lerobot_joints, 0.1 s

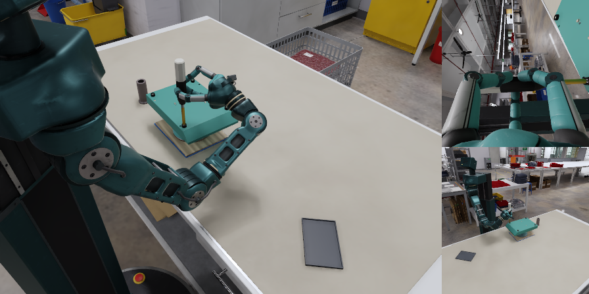R joints -63 31 83 120 -79 149, 57 454 277, -100 4 -4, 2 -51 -86, 22, tips 0 -14 145, 12 7 145, -26 15 151. Torso joints 546. Base. Camera 450 -329 813, -25 70 -67, 94 33 1
{"j1.pos": -63.0, "j2.pos": 31.4, "j3.pos": 83.5, "j4.pos": 119.7, "j5.pos": -79.2, "j6.pos": 149.3, "grip.pos": 15, "thumb_x.pos": 0.0, "thumb_y.pos": -14.1, "thumb_z.pos": 144.6, "index_x.pos": 12.3, "index_y.pos": 7.1, "index_z.pos": 145.3, "middle_x.pos": -26.3, "middle_y.pos": 15.2, "middle_z.pos": 151.0, "t1.pos": 545.9, "forward.pos": 0.0, "left.pos": 0.0, "turn_left.pos": 0.0}

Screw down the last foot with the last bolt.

{"j1.pos": -63.0, "j2.pos": 31.5, "j3.pos": 84.1, "j4.pos": 119.6, "j5.pos": -78.9, "j6.pos": 150.0, "grip.pos": 5, "thumb_x.pos": 0.0, "thumb_y.pos": -4.4, "thumb_z.pos": 139.4, "index_x.pos": -6.7, "index_y.pos": -3.8, "index_z.pos": 131.5, "middle_x.pos": 9.4, "middle_y.pos": -5.2, "middle_z.pos": 127.6, "t1.pos": 545.9, "forward.pos": 0.0, "left.pos": 0.0, "turn_left.pos": 0.0}
